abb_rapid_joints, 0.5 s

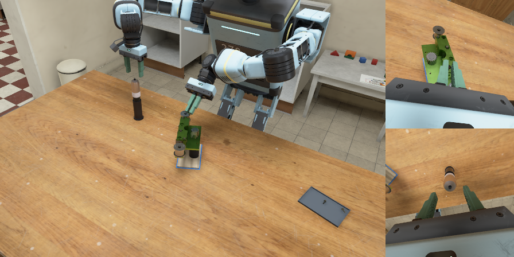R joints 131 66 -104 114 -83 89 -133, 443 -338 240, 1 -1 -100, 1 -100 1, 59. L joints 117 4 -111 114 -146 94 122, 485 -31 184, 82 0 -58, 3 -100 5, 8. Torso joints 432. Base. Camera 1325 487 861, -68 -41 -61, -53 85 3
T_ROB_R: MoveAbsJ [131.5,65.6,-103.8,114.1,-82.8,89.2,-132.7], vmax, fine, tool0;
T_ROB_R: g_MoveTo 59.1;
T_ROB_L: MoveAbsJ [117.3,3.8,-111.3,114.4,-145.7,94.1,122.1], vmax, fine, tool0;
T_ROB_L: g_MoveTo 8.3;
Set_torso [431.9];
Set_base [0.0,0.0,0.0];

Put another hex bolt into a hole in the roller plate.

T_ROB_L: MoveAbsJ [116.1,0.9,-112.9,112.6,-146.6,94.8,121.2], vmax, fine, tool0;
T_ROB_L: g_MoveTo 0.2;
